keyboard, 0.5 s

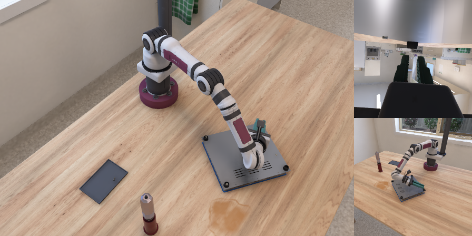R 329 919 733, 32 34 89, -94 -1 34, 13. Camera 986, 1 77 63, 100 -1 0

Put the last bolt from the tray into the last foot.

> a74 r11 s40 i2 e17 j19 x3
